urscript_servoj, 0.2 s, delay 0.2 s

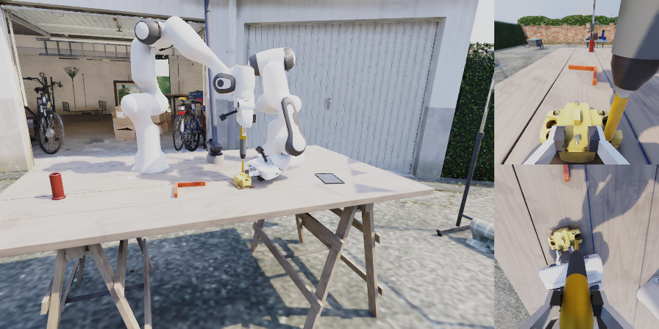R joints 42 1 9 133 0 47 -29, 378 37 236, -1 0 -100, -99 17 1, 31. L joints 43 36 -21 144 121 90 8, 415 55 57, 9 -98 -16, -100 -9 0, 24. Camera 1570 -379 448, -90 33 -28, 34 94 2
servoj([0.7348, 0.0155, 0.1587, 2.3157, -0.0007, 0.8197, -0.5106]) # right
rq_move(158) # right
servoj([0.7539, 0.6200, -0.3752, 2.5109, 2.1042, 1.5755, 0.1430]) # left
rq_move(178) # left

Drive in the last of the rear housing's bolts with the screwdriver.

servoj([0.7358, 0.0229, 0.1597, 2.3209, -0.0050, 0.8091, -0.5050]) # right
rq_move(255) # right
servoj([0.7552, 0.6281, -0.3741, 2.5091, 2.1066, 1.5678, 0.1413]) # left
